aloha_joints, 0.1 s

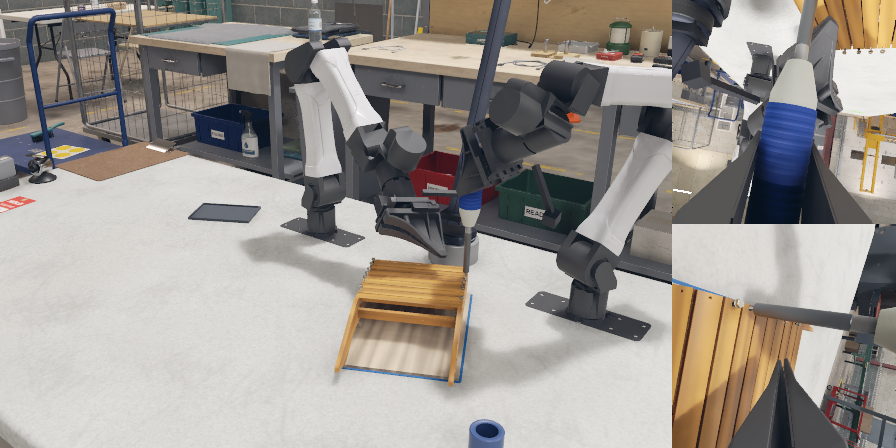R joints 73 -10 144 -11 107 91, 188 84 106, 52 68 -51, 18 50 85, 3. L joints 24 -37 119 69 34 -56, 167 120 223, -9 -87 -49, 99 -10 0, 37. Camera 1151 657 618, -71 -59 -38, -64 77 -2
[0.424, -0.649, 2.079, 1.198, 0.600, -0.976, 0.50, 1.272, -0.173, 2.508, -0.200, 1.874, 1.592, 0.03]

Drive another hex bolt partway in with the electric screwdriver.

[0.424, -0.649, 2.079, 1.198, 0.600, -0.976, 0.36, 1.272, -0.173, 2.508, -0.200, 1.874, 1.592, 0.03]
